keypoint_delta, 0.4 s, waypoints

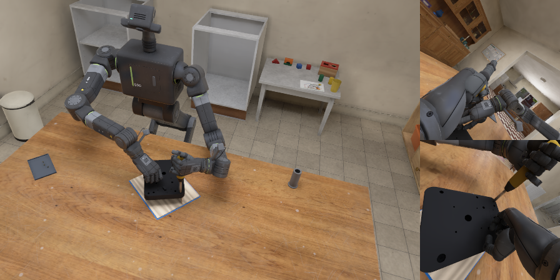R -178 1034 935, 2 100 -1, 86 -2 -51, 4, tips 18 33 106, 18 61 108, 6 44 74, -10 40 66, -21 39 59. L -104 854 914, -87 -13 47, 44 20 88, 0, tips 69 -93 79, 22 -34 68, 5 -29 60, -11 -25 56, -29 -43 71. Base. Camera 1126, 5 65 76, 100 -7 0

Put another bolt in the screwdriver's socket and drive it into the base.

R500500500504500498496500503t500500500i500500500m500500500r500500499l500500500 L500497500502502504498500496t495497500i500499495m500497497r500497495l500501499 B500500500
